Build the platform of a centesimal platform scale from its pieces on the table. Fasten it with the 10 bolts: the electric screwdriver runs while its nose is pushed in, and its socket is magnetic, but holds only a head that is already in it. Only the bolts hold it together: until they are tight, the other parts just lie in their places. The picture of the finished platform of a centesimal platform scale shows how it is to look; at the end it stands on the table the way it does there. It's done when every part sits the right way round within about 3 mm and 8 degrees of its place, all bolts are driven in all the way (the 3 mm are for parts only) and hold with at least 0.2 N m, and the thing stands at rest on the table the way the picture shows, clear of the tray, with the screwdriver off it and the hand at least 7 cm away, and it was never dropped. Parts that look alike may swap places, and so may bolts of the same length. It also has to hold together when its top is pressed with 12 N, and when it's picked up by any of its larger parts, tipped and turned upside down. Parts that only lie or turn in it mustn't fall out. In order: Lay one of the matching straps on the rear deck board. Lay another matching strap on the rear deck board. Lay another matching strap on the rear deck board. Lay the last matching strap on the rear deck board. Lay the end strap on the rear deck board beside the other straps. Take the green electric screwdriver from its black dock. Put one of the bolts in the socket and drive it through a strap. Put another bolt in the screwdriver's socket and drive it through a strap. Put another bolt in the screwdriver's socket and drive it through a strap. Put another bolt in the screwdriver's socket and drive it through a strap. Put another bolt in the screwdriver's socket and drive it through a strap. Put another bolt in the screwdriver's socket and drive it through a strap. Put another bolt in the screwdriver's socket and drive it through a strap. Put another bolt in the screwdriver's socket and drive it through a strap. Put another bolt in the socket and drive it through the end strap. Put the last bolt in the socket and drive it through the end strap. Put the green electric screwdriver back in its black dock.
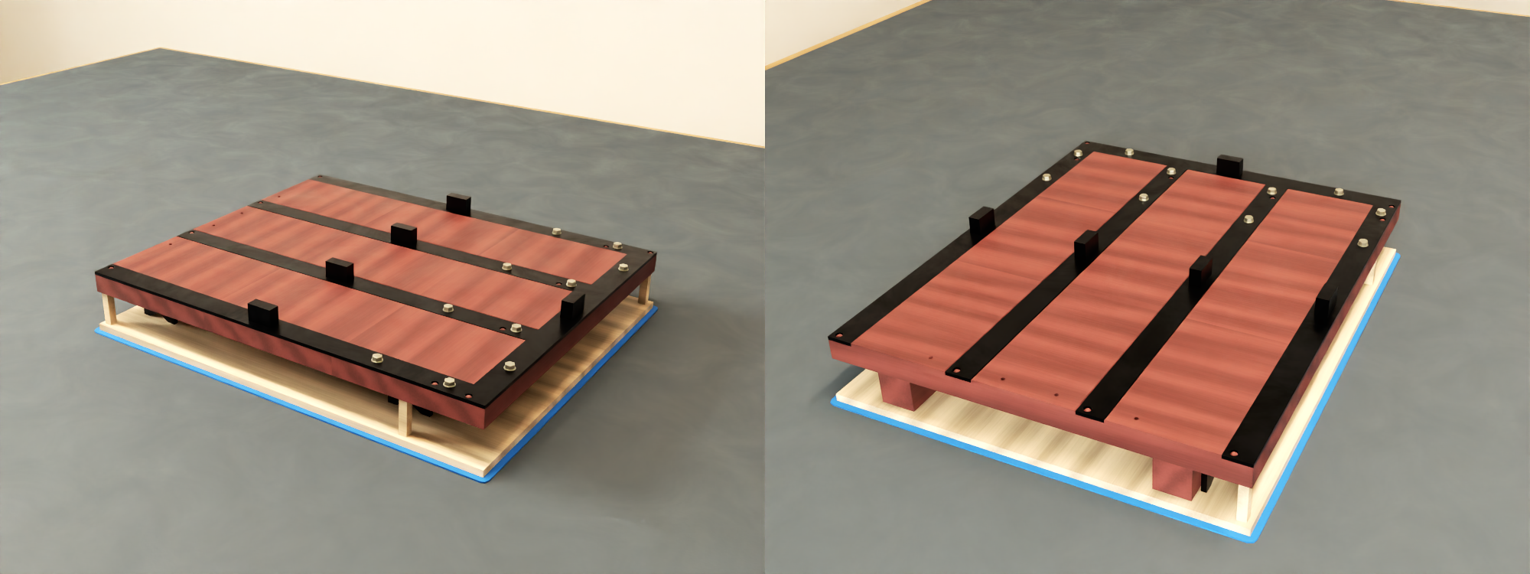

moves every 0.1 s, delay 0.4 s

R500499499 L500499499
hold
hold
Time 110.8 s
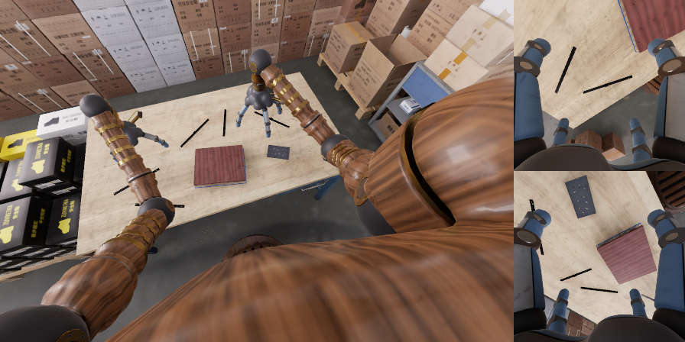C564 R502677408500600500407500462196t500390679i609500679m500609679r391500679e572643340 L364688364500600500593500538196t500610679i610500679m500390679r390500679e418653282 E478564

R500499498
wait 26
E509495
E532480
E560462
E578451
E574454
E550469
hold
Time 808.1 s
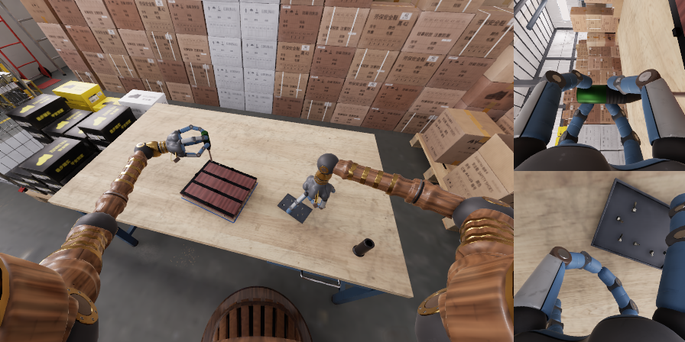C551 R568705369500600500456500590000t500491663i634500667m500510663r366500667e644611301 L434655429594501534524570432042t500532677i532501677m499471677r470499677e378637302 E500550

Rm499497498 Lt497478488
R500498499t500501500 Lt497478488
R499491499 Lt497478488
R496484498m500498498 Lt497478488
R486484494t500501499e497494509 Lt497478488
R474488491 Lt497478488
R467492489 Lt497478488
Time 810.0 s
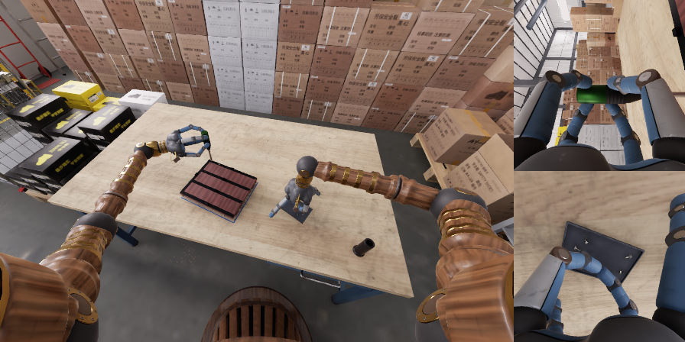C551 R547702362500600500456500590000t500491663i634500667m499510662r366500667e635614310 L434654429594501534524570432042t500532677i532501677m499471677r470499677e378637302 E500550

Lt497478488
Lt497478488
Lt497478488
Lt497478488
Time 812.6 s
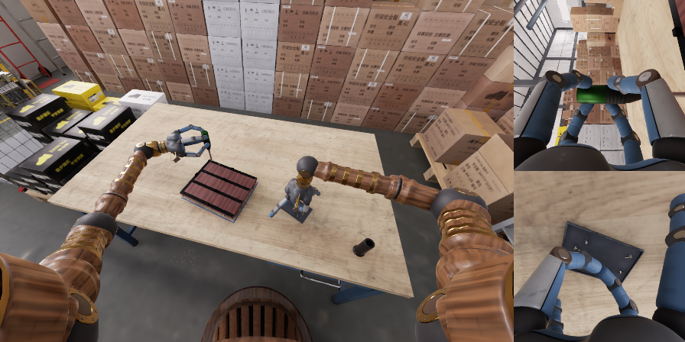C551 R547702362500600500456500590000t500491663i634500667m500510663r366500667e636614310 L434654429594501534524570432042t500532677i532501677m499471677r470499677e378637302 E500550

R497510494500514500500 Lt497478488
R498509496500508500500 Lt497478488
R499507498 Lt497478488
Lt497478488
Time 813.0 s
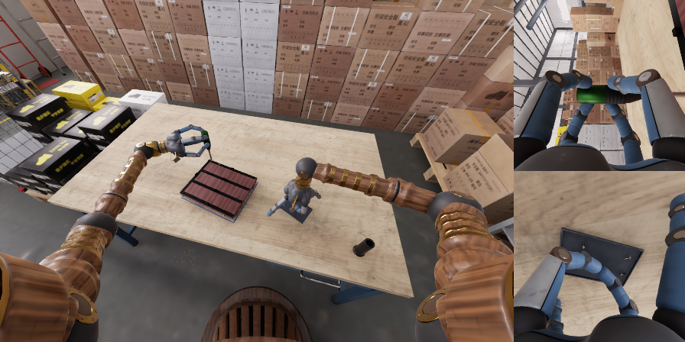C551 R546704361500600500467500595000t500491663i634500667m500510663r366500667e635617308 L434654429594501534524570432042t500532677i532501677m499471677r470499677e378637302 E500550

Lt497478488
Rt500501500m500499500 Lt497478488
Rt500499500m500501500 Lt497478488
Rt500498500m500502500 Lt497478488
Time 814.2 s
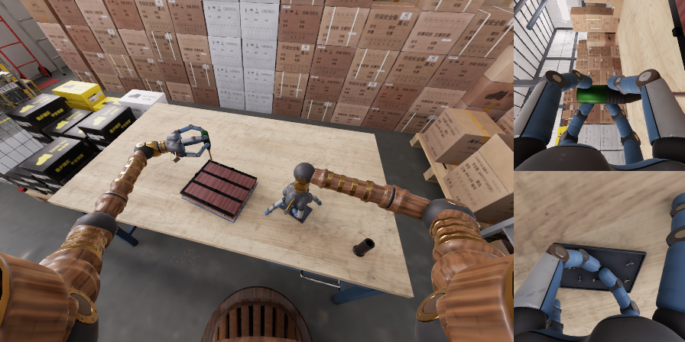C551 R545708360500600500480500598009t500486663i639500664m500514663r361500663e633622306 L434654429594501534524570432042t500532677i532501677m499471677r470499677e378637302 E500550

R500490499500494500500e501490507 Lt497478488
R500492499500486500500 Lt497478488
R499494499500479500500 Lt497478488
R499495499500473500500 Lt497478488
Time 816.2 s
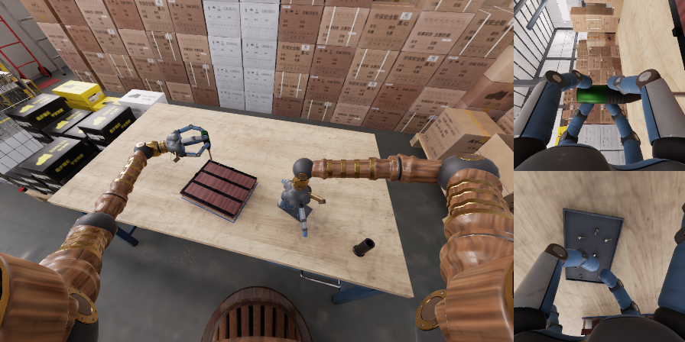C551 R543701359500600500405500470010t500485663i646500657m500515663r354500658e633593323 L434654429594501534524570432042t500532677i532501677m499471677r470499677e378637302 E500550

R499498499500469500500 Lt497478488
R499498499500469500500e493486508 Lt497478488
R499497498500469500500 Lt497478488
R499497498500469500500 Lt497478488
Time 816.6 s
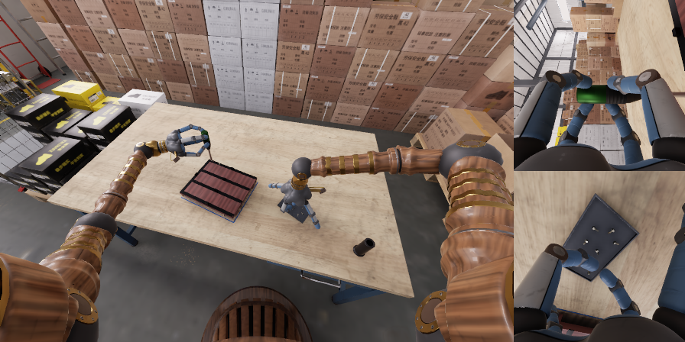C551 R542700359500600500430500428010t500485663i646500657m500515663r354500658e631585327 L434654429594501534524570432042t500532677i532501677m499471677r470499677e378637301 E500550

R499497499500471501500 Lt497478488
R499497499500476501500 Lt497478488
R500498499500481500500e493491506 Lt497478488
R500499499500486500500 Lt497478488
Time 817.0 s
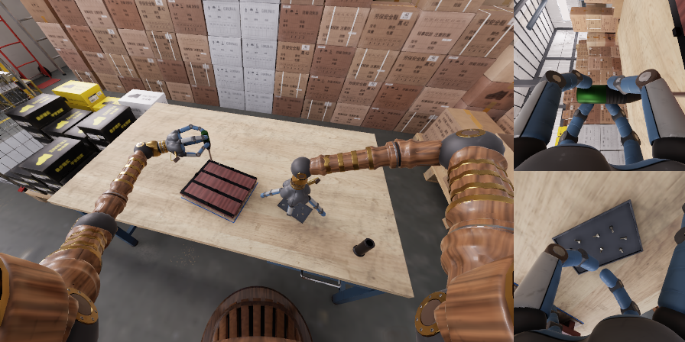C551 R541700359501600500472500404010t500485663i646500657m500515663r354500658e628579330 L434654429594501534524570432042t500532677i532501677m499471677r470499677e378637301 E500550

R500499499500491500500 Lt497478488
R501499499500496500500 Lt497478488
R501499499 Lt497478488
R501499499500500500500 Lt497478488
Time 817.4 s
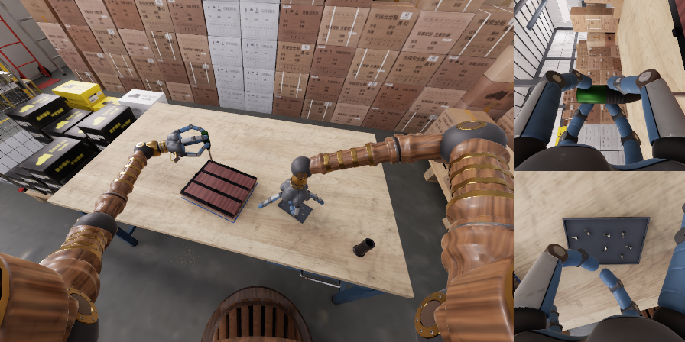C551 R540699359500600500514500401010t500485663i646500657m500515663r354500658e626574332 L434654429594501534524570432042t500532677i532501677m499471677r470499677e378637301 E500550

R500499499 Lt497478488
Lt497478488
Lt497478488
Lt497478488
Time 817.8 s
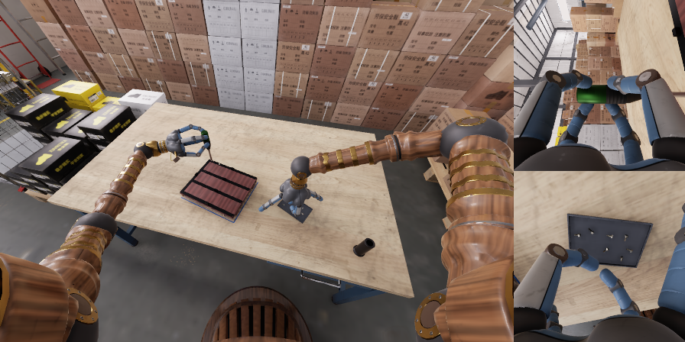C551 R541698359500600500520500402010t500485663i646500657m500515663r354500658e626573332 L434654429594501534524570432042t500532677i532501677m499471677r470499677e378637301 E500550

Lt497478488
Lt497478488
Lt497478488
Lt497478488
Lt497478488
Lt497478488
Lt497478488
Lt497478488
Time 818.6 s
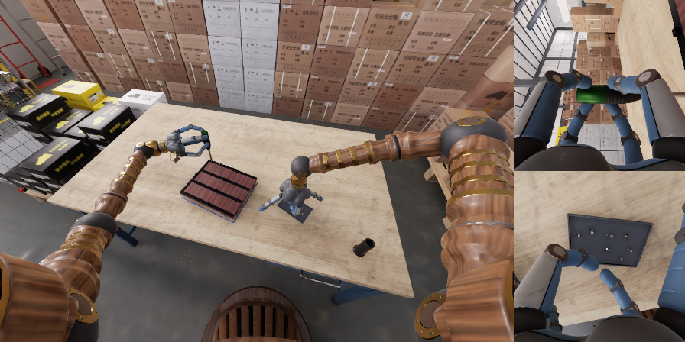C551 R540698359500600500519500402010t500485663i646500657m500515663r354500658e625573332 L434654429594501534524570432042t500532677i532501677m499471677r470499677e378637301 E500550

Lt497478488
Lt497478488
Lt497478488
Lt497478488
Lt497478488
Lt497478488
Lt497478488
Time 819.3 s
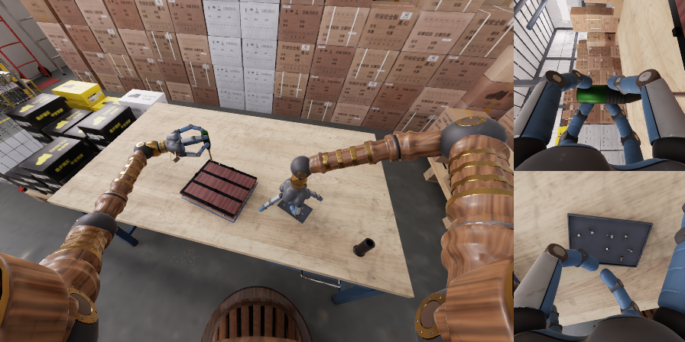C551 R540698359500600500519500402010t500485663i646500657m500515663r354500658e626573332 L434654429594501534524570432042t500532677i532501677m499471677r470499677e378637301 E500550

Lt497478488
Lt497478488
Lt497478488
Lt497478488
Lt497478488
Lt497478488
Lt497478488
Lt497478488
Lt497478488
Lt497478488
Lt497478488
Lt497478488
Lt497478488
Lt497478488
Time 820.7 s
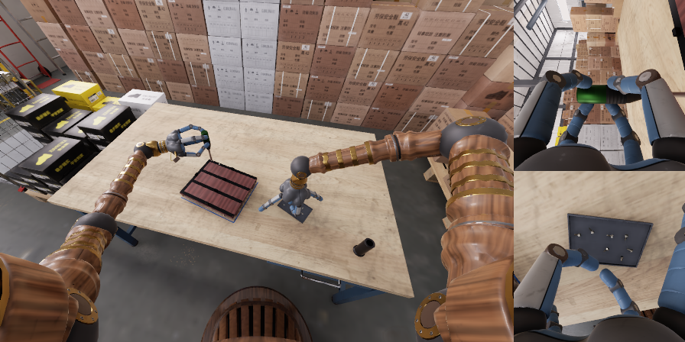C551 R540698359500600500519500402010t500485663i646500657m500515663r354500658e626573332 L434654429594501534524570432042t500532677i532501677m499471677r470499677e378637301 E500550

Lt497478488
Lt497478488
Lt497478488
Lt497478488
Lt497478488
Lt497478488
Lt497478488
Lt497478488
Lt497478488
Lt497478488
Lt497478488
R504505499 Lt497478488
R508513500 Lt497478488
R510517501 Lt497478488
R509518501 Lt497478488
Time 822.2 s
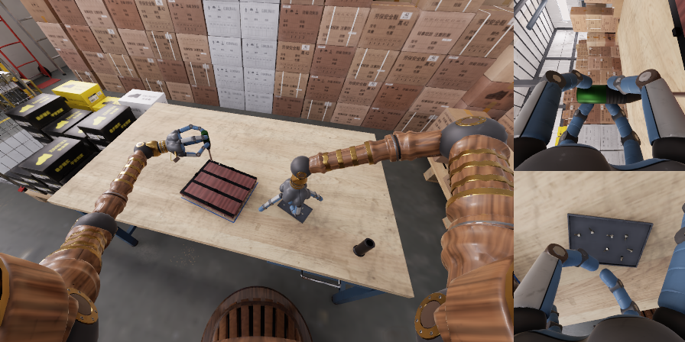C551 R540698359500600500519500402010t500485663i646500657m500515663r354500658e626573332 L434654429594501534524570432042t500532677i532501677m499471677r470499677e378637301 E500550

R506515499 Lt497478488
R503509499 Lt497478488
R501506499 Lt497478488
R501506499 Lt497478488
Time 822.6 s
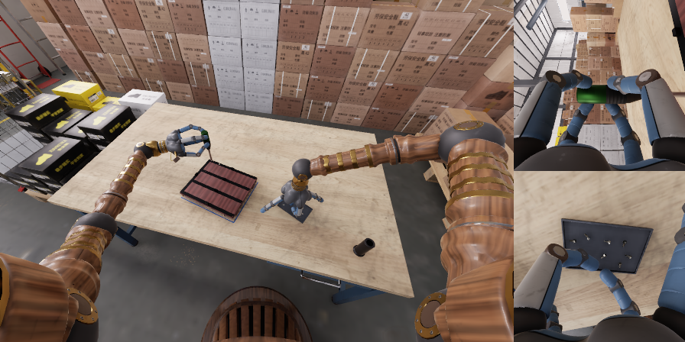C551 R543703360500600500519500402010t500485663i646500657m500515663r354500658e626576331 L434654429594501534524570432042t500532677i532501677m499471677r470499677e378637301 E500550

Lt497478488
R501503499 Lt497478488
Rt500503501m500498501 Lt497478488
Rm500497501 Lt497478488
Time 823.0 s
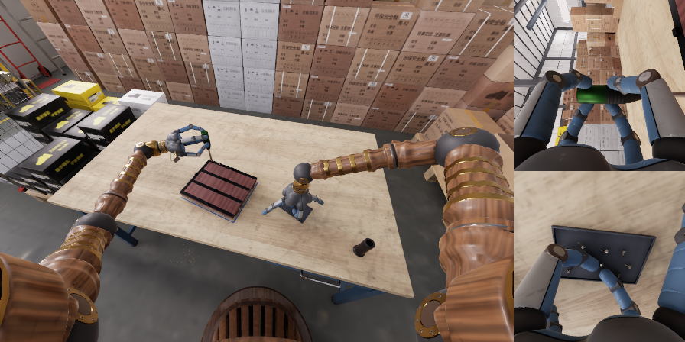C551 R544708360500600500519500402010t500485663i646500657m500515663r354500658e626580331 L434654429594501534524570432042t500532677i532501677m499471677r470499677e378637301 E500550

Rt500503502 Lt497478488
Rt500503502m500497502 Lt497478488
Rt500503502m500497502 Lt497478488
Rt500503502m500497502 Lt497478488
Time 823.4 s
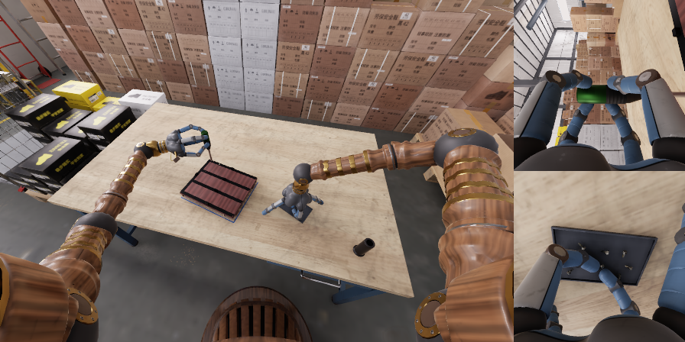C551 R545709360500600500520500402006t500488661i646500657m500513661r354500658e626580331 L434654429594501534524570432042t500532677i532501677m499471677r470499677e378637302 E500550

Rt500499501m500500501 Lt497478488
Rt500500499i496500503m500499499r504500503 Lt497478488
R501503498t500500499i494500505r506500505 Lt497478488
R501500498i494500505r507500506 Lt497478488
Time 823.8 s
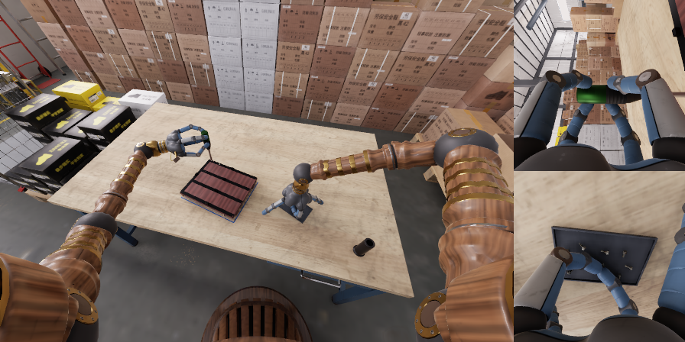C551 R545709360500600500520500402000t500493662i646500657m500509662r354500658e627580331 L434654429594501534524570432042t500532677i532501677m499471677r470499677e378637302 E500550

R501497498i495500504r506500505 Lt497478488
R500494499i495500504r506500504 Lt497478488
R500491499i495500504 Lt497478488
R500490498r502500502 Lt497478488
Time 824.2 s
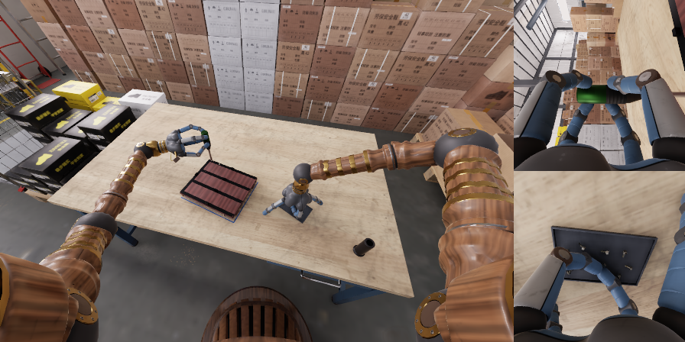C551 R545709360500600500520500402000t500493661i642500661m500508661r358500661e626580331 L434654429594501534524570432042t500532677i532501677m499471677r470499677e378637302 E500550

R500491499 Lt497478488
R500494500r501500501 Lt497478488
Rr499500499 Lt497478488
Lt497478488
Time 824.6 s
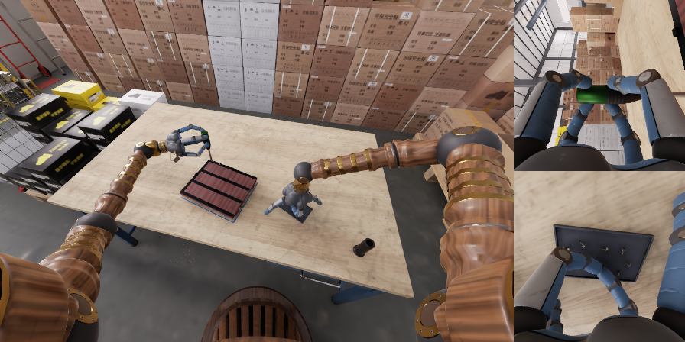C551 R544706360500600500519500402000t500493662i636500666m500508662r365500666e627579330 L434654429594501534524570432042t500532677i532501677m499471677r470499677e378637301 E500550

Rr500500499 Lt497478488
Rr502500501 Lt497478488
Lt497478488
Lt497478488
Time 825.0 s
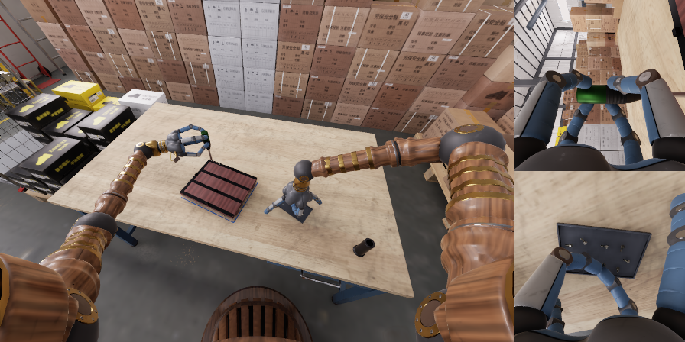C551 R544704360500600500519500402000t500493662i635500667m500508662r365500666e627577330 L434654429594501534524570432042t500532677i532501677m499471677r470499677e378637301 E500550

R501501499e497499502 Lt497478488
R501505499 Lt497478488
R500509499 Lt497478488
R500508499 Lt497478488
R501505499 Lt497478488
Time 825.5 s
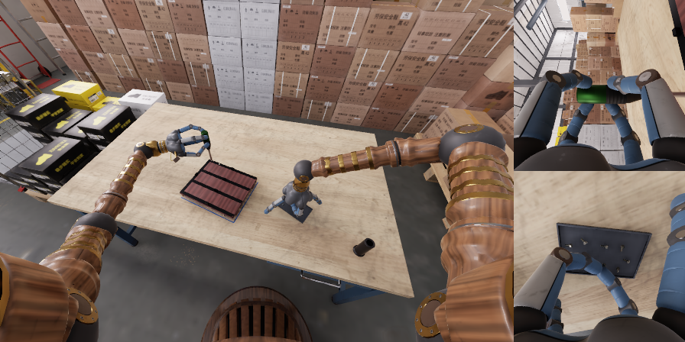C551 R544705360500600500519500402000t500493662i635500667m500508662r366500667e627578330 L434654429594501534524570432042t500532677i532501677m499471677r470499677e378637301 E500550

Lt497478488
Rt500499500m500501500 Lt497478488
Rt500498500m500502500 Lt497478488
R500500499t500497500m500503500 Lt497478488
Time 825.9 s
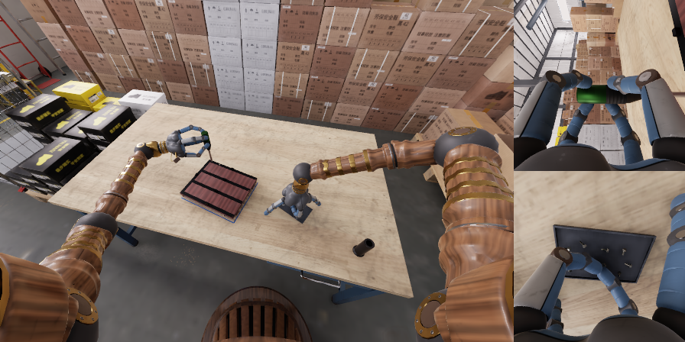C551 R544709360500600500519500402000t500493662i635500667m500508662r366500667e626580331 L434655429594501534524570432042t500532677i532501677m499471677r470499677e379637302 E500550

Rt500497500m500503500 Lt497478488
Rt500496500m500503500 Lt497478488
Lt497478488
Rm500502500 Lt497478488
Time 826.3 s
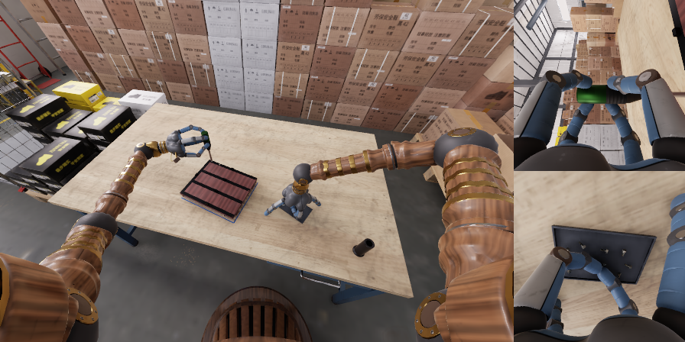C551 R544709360500600500519500402000t500491662i635500667m500510661r366500667e626580331 L434655429594501534524570432042t500532677i532501677m499471677r470499677e378637302 E500550

Lt497478488
Lt497478488
R502500500 Lt497478488
R503500500 Lt497478488
R503502499 Lt497478488
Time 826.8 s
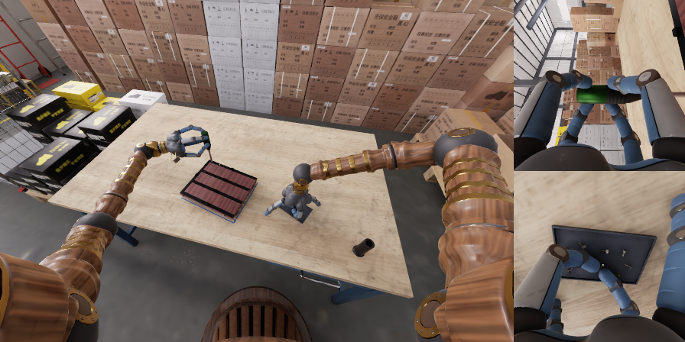C551 R544709360500600500519500402007t500487662i635500667m500513661r366500667e626580331 L434655429594501534524570432042t500532677i532501677m499471677r470499677e378637302 E500550

R502503499 Lt497478488
Lt497478488
R502502499t500501501i511500491m500499501r490500492 Lt497478488
Rt500503501m500497501r489500492 Lt497478488
R501502499t500503501 Lt497478488
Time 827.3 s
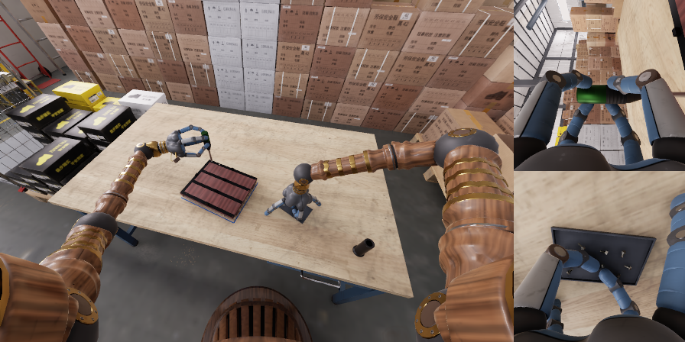C551 R545710360500600500520500402007t500487662i635500666m500513661r365500666e627581331 L434655429594501534524570432042t500532677i532501677m499471677r470499677e379637302 E500550

Rt500503502m500497502 Lt497478488
Rt500503502m500497502 Lt497478488
Rt500503502m500497502 Lt497478488
Rt500500501m500499500r501500500 Lt497478488
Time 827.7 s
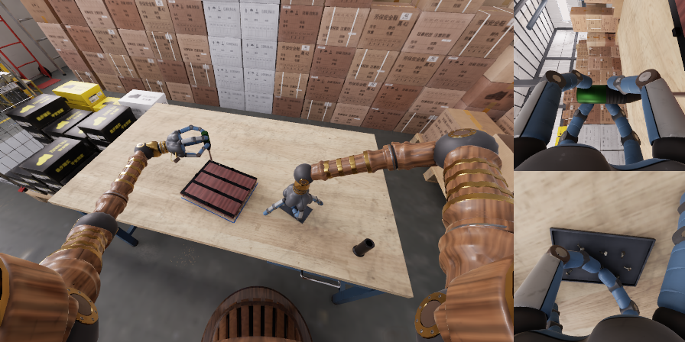C551 R545710360500600500520500402002t500490661i644500659m500511661r356500659e627581331 L434655429594501534524570432042t500532677i532501677m499471677r470499677e379637302 E500550

Rt500500499i496500504m500499498r504500504 Lt497478488
Ri494500505r507500506 Lt497478488
R501500499i492500506m500499499r507500506 Lt497478488
R501497499i496500503r503500503 Lt497478488
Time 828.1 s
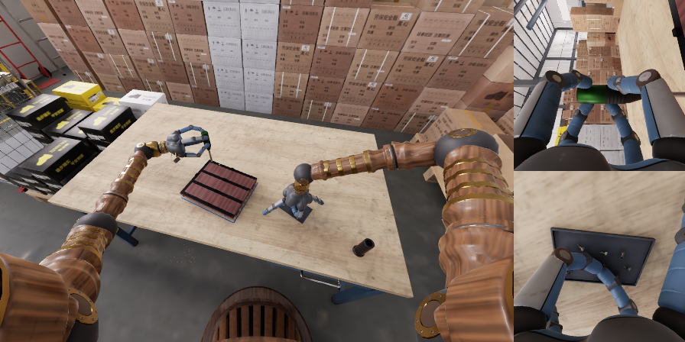C551 R545709360500600500519500402000t500493663i645500658m500508663r354500658e627581331 L434655429594501534524570432042t500532677i532501677m499471677r470499677e379637302 E500550

R500494499i495500503 Lt497478488
R500491499i496500503r497500497 Lt497478488
R500491499r498500498 Lt497478488
R500491499 Lt497478488
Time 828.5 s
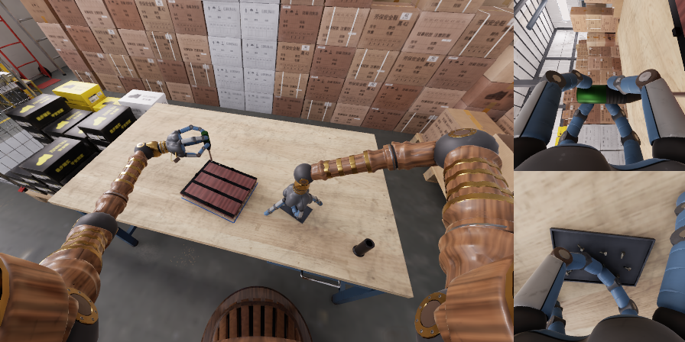C551 R545709360500600500519500402000t500493662i638500664m500508662r363500665e627581330 L434655429594501534524570432042t500532677i532501677m499471677r470499677e379637302 E500550

R500494499 Lt497478488
Lt497478488
Lt497478488
Lt497478488
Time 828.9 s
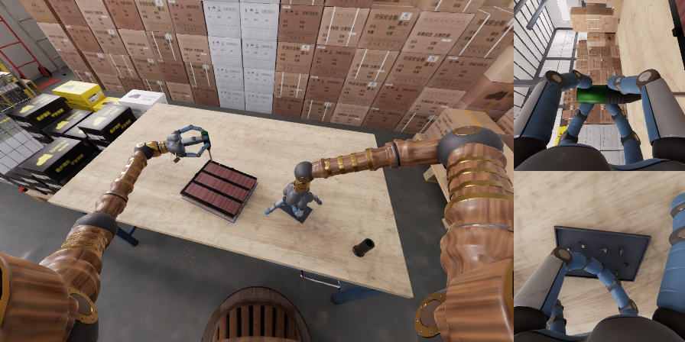C551 R545706360500600500519500402000t500493662i634500666m500508662r365500667e627578330 L434655429594501534524570432042t500532677i532501677m499471677r470499677e378637302 E500550

Lt497478488
Lt497478488
Lt497478488
Lt497478488
Lt497478488
Lt497478488
Lt497478488
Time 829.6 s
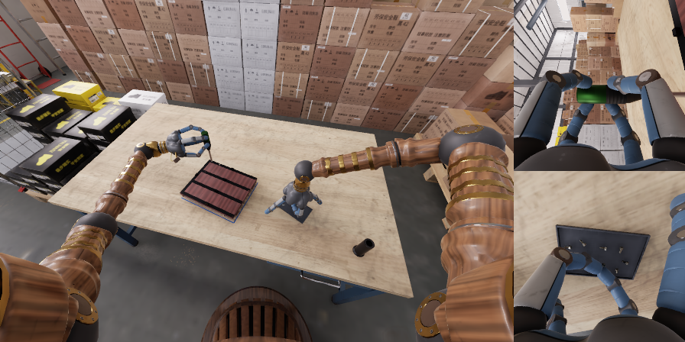C551 R545705360500600500519500402000t500493662i634500667m500508662r366500667e627578330 L434655429594501534524570432042t500532677i532501677m499471677r470499677e378637302 E500550

Lt497478488
Lt497478488
Lt497478488
Lt497478488
Lt497478488
Lt497478488
Lt497478488
Lt497478488
Lt497478488
Lt497478488
Lt497478488
Lt497478488
Lt497478488
Lt497478488
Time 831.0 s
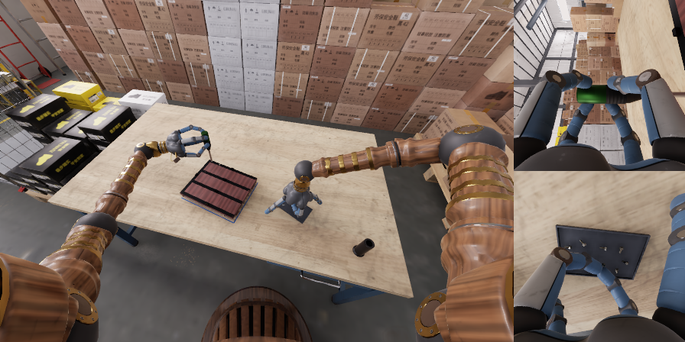C551 R545705360500600500519500402000t500493662i634500667m500508662r366500667e627578330 L434655429594501534524570432042t500532677i532501677m499471677r470499677e378637302 E500550

Lt497478488
Lt497478488
Lt497478488
Lt497478488
Lt497478488
Lt497478488
Lt497478488
Lt497478488
Lt497478488
Lt497478488
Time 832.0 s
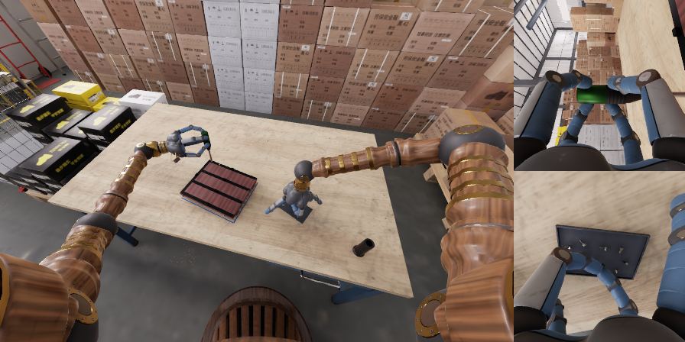C551 R545705360500600500519500402000t500493662i634500667m500508662r366500667e627578330 L434655429594501534524570432042t500532677i532501677m499471677r470499677e378637302 E500550

Lt497478488
Lt497478489
Lt497478489
Lt497478488
Lt497478488
Lt497478488
Lt497478488
Lt497478488
Lt497478488
Lt497478488
Lt497478488
Lt497478488
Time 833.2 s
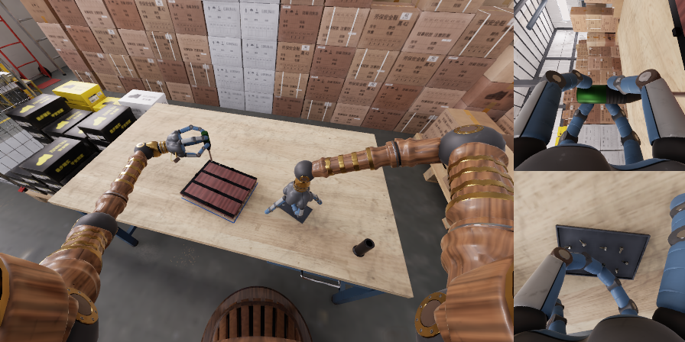C551 R545705360500600500519500402000t500493662i634500667m500508662r366500667e627578330 L434655429594501534524570432042t500532677i532501677m499471677r470499677e378637302 E500550

Lt497478488
Lt497478488
Lt497478488
Lt497478488
Lt497478488
Lt497478488
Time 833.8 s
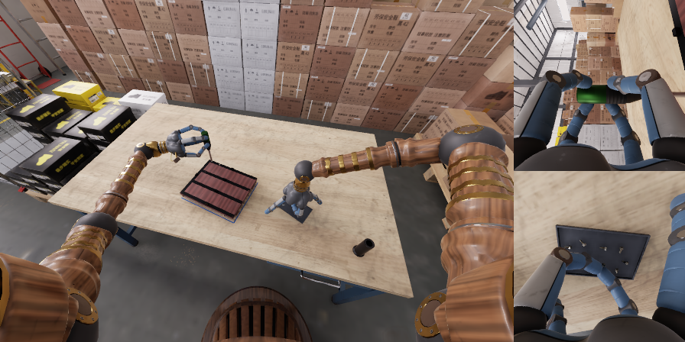C551 R545705360500600500519500402000t500493662i634500667m500508662r366500667e627578330 L434655429594501534524570432042t500532677i532501677m499471677r470499677e378637302 E500550

Lt497478488
Lt497478488
Lt497478488
Lt497478488
Lt497478488
Lt497478488
Lt497478488
Lt497478488
Lt497478488
Lt497478488
Lt497478488
Lt497478488
Lt497478488
Lt497478488
Lt497478488
Lt497478488
Lt497478488
Lt497478488
Lt497478488
